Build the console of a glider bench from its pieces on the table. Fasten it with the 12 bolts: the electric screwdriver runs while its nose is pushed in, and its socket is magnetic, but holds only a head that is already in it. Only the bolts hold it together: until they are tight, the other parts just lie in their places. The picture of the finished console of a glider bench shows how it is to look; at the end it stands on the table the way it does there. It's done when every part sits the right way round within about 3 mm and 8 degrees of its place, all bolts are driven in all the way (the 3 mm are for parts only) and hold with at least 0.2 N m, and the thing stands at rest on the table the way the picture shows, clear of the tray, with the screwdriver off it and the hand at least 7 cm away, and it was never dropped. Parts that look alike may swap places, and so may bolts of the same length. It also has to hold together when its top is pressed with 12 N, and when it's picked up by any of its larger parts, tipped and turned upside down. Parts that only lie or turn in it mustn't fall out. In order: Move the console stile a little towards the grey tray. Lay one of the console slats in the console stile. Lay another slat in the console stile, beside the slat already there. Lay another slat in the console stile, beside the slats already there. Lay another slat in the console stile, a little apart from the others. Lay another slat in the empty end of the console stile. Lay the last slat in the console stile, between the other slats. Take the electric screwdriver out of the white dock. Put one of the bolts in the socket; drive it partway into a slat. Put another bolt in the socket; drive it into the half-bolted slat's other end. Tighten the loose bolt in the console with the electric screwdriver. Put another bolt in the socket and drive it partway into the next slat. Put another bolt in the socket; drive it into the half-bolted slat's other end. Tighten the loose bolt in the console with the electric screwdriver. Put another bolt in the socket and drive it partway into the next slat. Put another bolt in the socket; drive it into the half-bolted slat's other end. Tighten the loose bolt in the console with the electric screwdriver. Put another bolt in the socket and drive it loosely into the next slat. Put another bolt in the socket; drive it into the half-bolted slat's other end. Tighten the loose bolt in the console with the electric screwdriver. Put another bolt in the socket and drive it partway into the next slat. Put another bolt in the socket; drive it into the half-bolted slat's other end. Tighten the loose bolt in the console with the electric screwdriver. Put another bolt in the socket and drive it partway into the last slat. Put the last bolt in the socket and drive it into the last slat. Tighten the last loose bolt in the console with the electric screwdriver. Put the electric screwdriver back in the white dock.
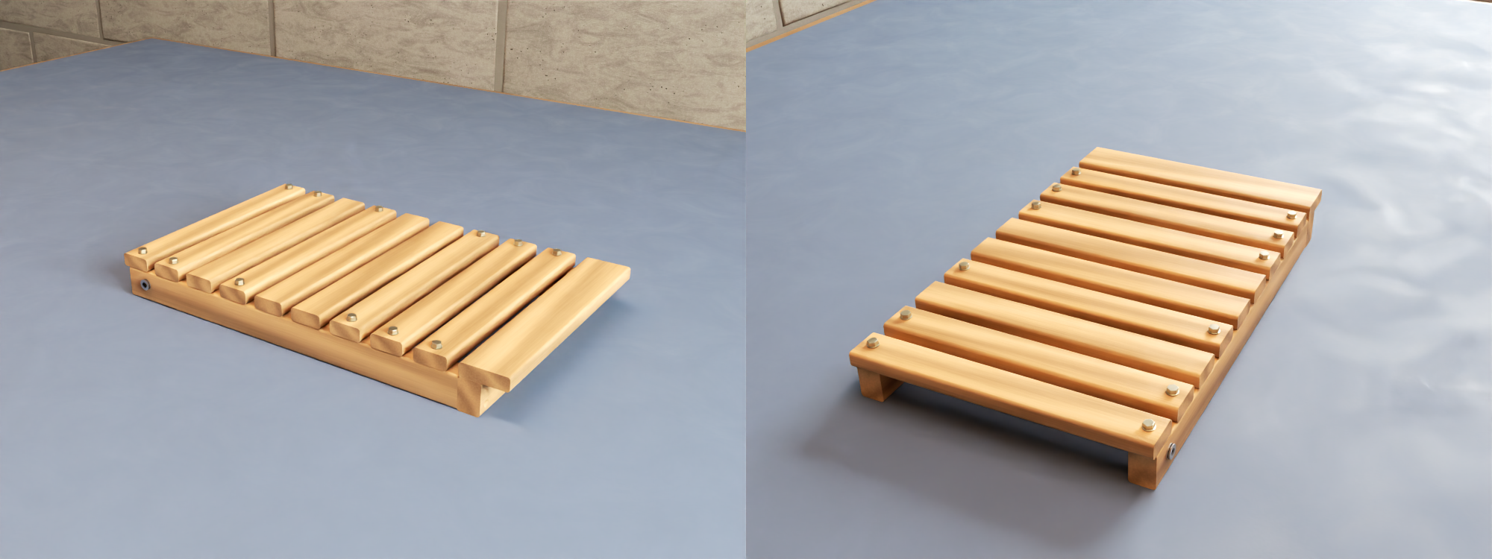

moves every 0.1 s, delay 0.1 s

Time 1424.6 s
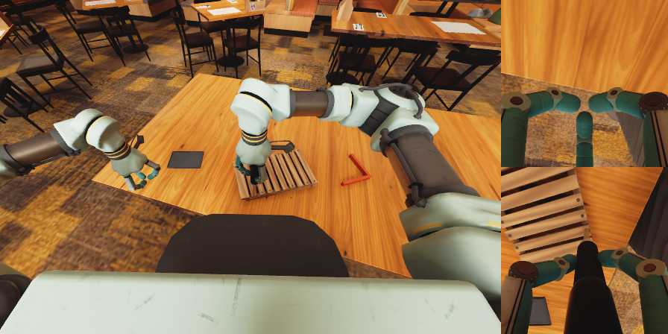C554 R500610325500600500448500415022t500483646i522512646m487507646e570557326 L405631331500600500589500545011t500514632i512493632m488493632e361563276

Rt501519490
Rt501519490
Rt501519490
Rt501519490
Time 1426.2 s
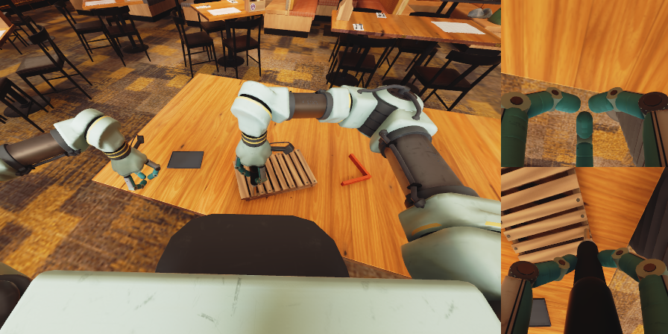C554 R500611325500600500448500415021t500483646i522512646m488507645e570558327 L405631331500600500589500545011t500514632i512493632m488493632e361563277

R502518498i473486485m523487483
R503522499
R503523499
hold
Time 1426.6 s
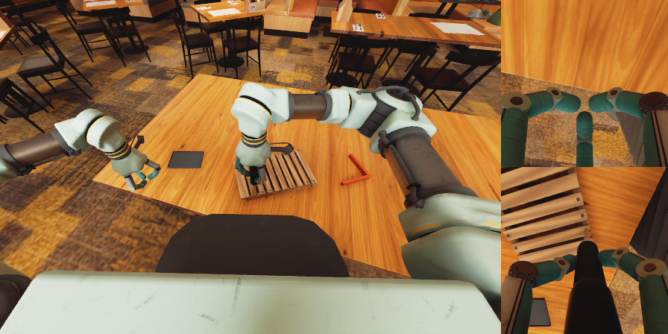C554 R500612326500600501448501415021t500484645i523512645m488507645e570558328 L405631332500600500589500545011t500514632i512493632m488493632e361563278

hold
Rt500519490
hold
hold
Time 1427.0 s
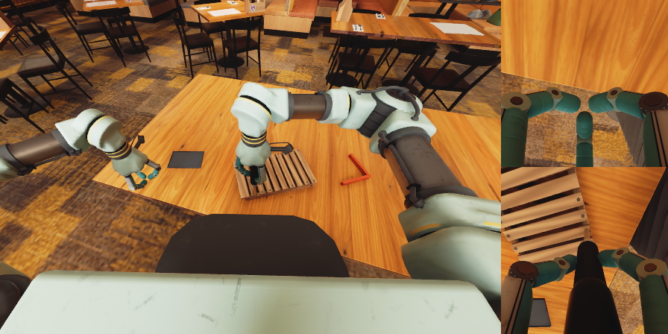C554 R500612326500600500448500415021t500484645i523512645m488507645e570558328 L405631332500600500589500545011t500514632i512493632m488493632e361563278

hold
hold
Rm521485484
hold
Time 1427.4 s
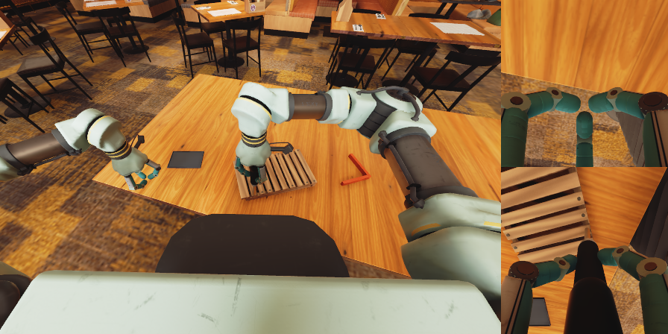C554 R500612326500600500448500415021t500484645i524511645m489508645e570558327 L405631332500600500589500545011t500514632i512493632m488493632e361563278

R503521498
hold
hold
R503521498500500500500
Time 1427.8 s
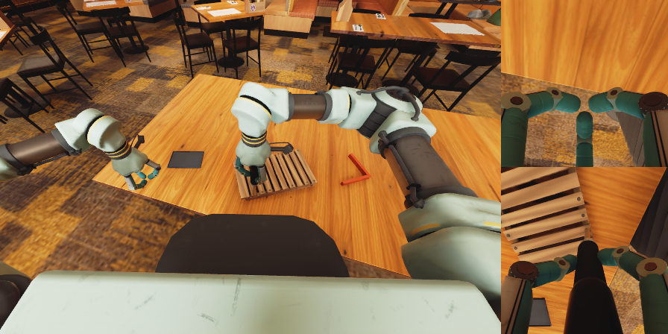C554 R500612326500600500448500415021t500484645i524511645m489508645e570558328 L405631332500600500589500545011t500514632i512493632m488493632e361563278

hold
hold
hold
hold
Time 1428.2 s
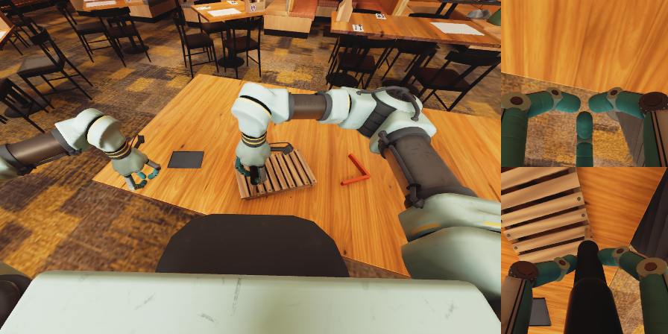C554 R500612326500600501448500415021t500484645i524511645m489508645e570558328 L405631332500600500589500545011t500514632i512493632m488493632e361563278

hold
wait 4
R503514498
R503505498
R504500498
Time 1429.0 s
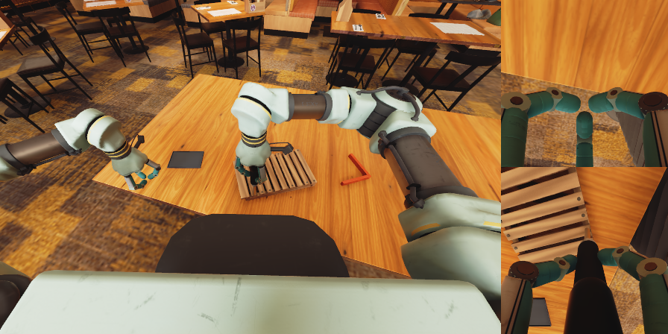C554 R500612326500600500448500415021t500484645i524511646m489508645e570558327 L405631332500600500589500545011t500514632i512493632m488493632e361563278

R505497497500500502500
R511496497500500507500i472486485
R519497497500500513500 L501498498
R526501498499500519500
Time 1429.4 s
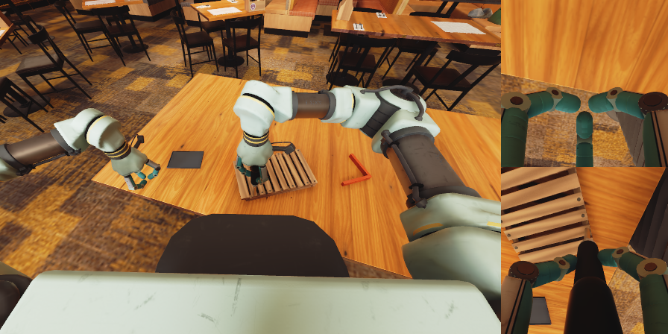C554 R502610325494600500448497414021t500483646i523511646m488507645e576559325 L405631331500600500589500545011t500514632i512493632m488493632e361562276

R530504499499500522500
R532507500499500523500
R532509500499500524500
R529507500499501521500
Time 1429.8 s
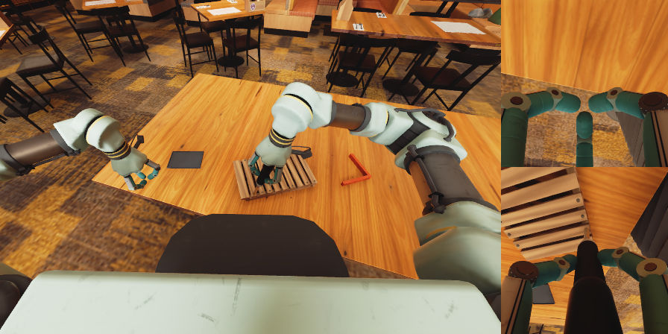C554 R511612325468595499451483414021t500483646i523511646m488507645e597571314 L405631331500600500589500545011t500514632i512493632m488493632e361563276

R523503500499501516500m523487483
R514494500499500507500i473485485
R506484500500500499500
R495475499501500490500
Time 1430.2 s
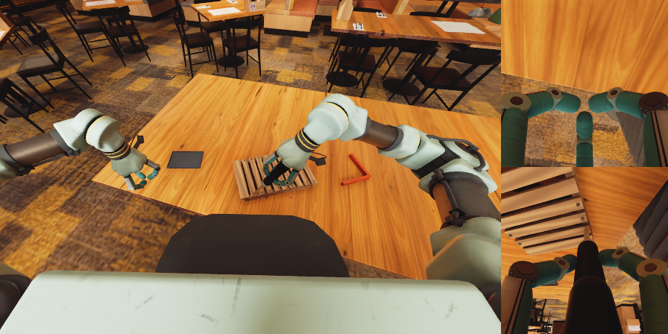C554 R516612325456590498454476415021t500483646i523511646m488507645e606576307 L404631331500600500589500545011t500514632i512493632m488493632e360563276

R485471497501500483500m523488484
R475472497501500479500
R469475497501500477500
R466480497501500476500i473485485
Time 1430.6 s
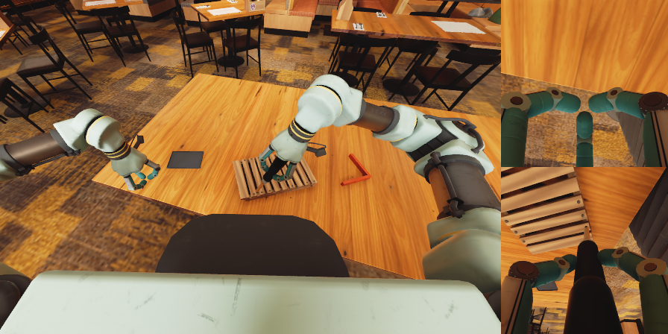C554 R510603325476597499450487415021t500483646i523511646m488507645e592562319 L405631331500600500589500545011t500514632i512493632m488493632e361563276

R464486497501500476500
R472491497501500481500
R484495497
hold
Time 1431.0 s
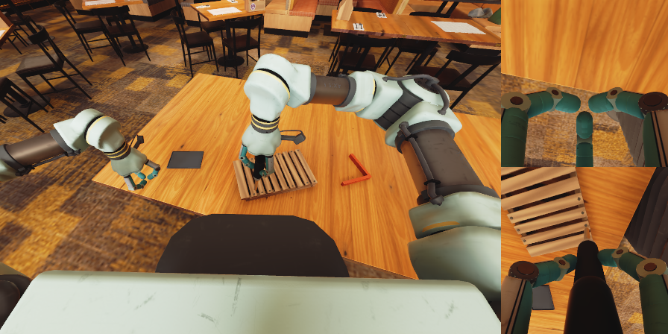C554 R501600324498600500448499414021t500483646i523511646m488507645e571549326 L405631331500600500589500545011t500514632i512493632m488493632e361563276

R501497499m524488484
Ri473484485
hold
hold
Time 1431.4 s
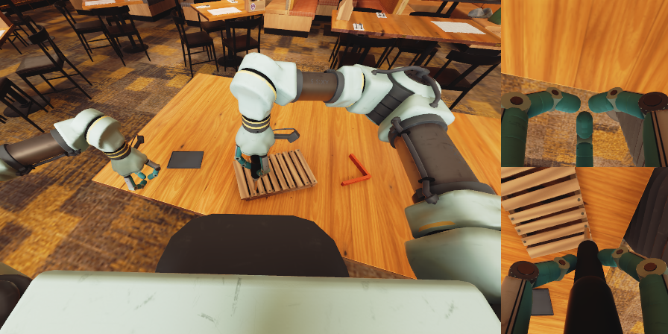C554 R501600324500600500448500415021t500483646i524511646m488507645e570549326 L405631331500600500589500545011t500514632i512493632m488493632e361563276

hold
hold
Rm523489483
hold
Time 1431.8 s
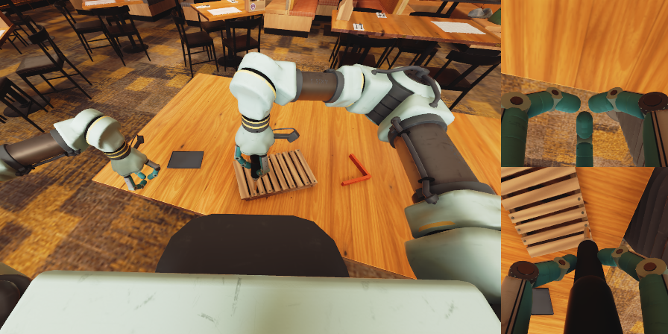C554 R500600324500600500448500415021t500483646i524511646m489507645e570549326 L405631331500600500589500545011t500514632i512493632m488493632e361563276

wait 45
Rm523489484
hold
hold
hold
hold
hold
Ri472485484
hold
hold
hold
hold
hold
hold
hold
hold
hold
hold
hold
hold
hold
hold
hold
hold
hold
hold
hold
hold
hold
hold
hold
Ri472484484
hold
hold
hold
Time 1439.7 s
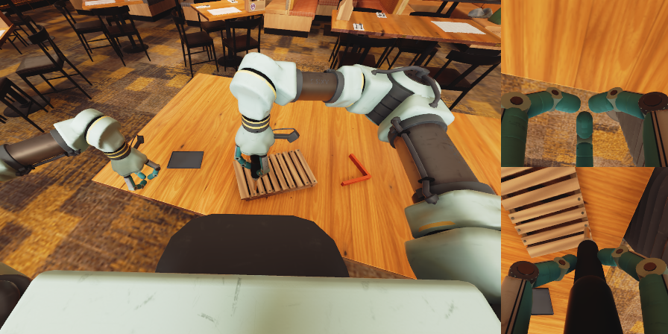C554 R500600324500600500448500415021t500483646i524511646m489507645e570549326 L405631331500600500589500545011t500514632i512493632m488493632e361563276

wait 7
Rm524490484
hold
hold
Rm523489484
hold
Ri472485484
hold
hold
hold
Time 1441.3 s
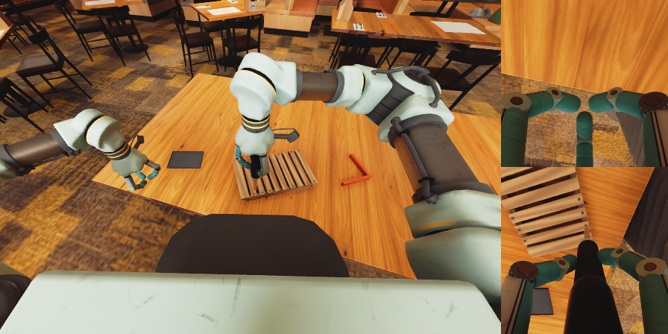C554 R500600324500600500448500415021t500483646i524511646m489508645e570549326 L405631331500600500589500545011t500514632i512493632m488493632e361563276

hold
hold
hold
hold
hold
hold
hold
hold
hold
hold
hold
hold
hold
hold
hold
hold
hold
hold
hold
hold
hold
hold
hold
hold
hold
Ri471485484
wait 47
Rm523488484
hold
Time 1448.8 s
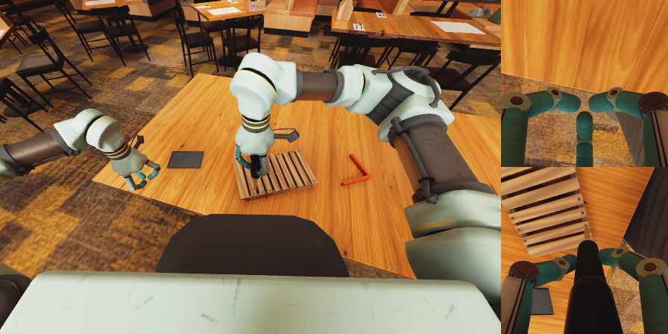C554 R500600324500600500448500415021t500483646i524511646m489507645e570549326 L405631331500600500589500545011t500514632i512493632m488493632e361563276

hold
Rm523489484
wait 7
R502493500
R504482502
R511474507
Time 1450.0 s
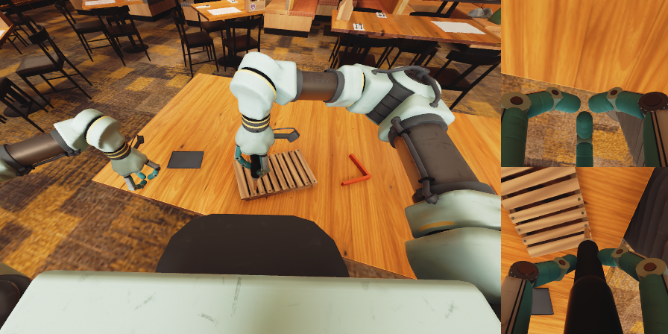C554 R501598325500600500448500415021t500483646i524511646m489507645e570548326 L405631331500600500589500545011t500514632i512493632m488493632e361563276

R524478514i472484483
R537487520
R545495524
R547497526
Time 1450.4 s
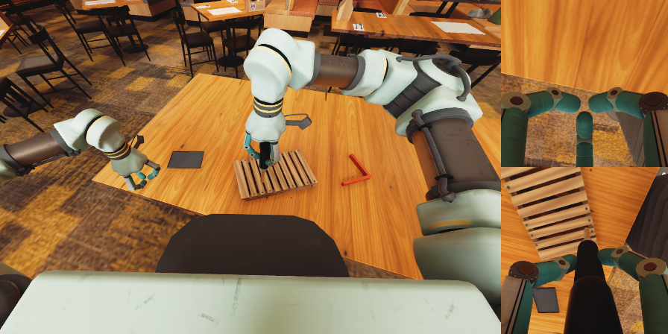C554 R510593331500600500448500415021t500483646i524511646m489507645e580543323 L405631331500600500589500545011t500514632i512493632m488493632e361563276

R549498525
R549498524
R550498524
R546498524
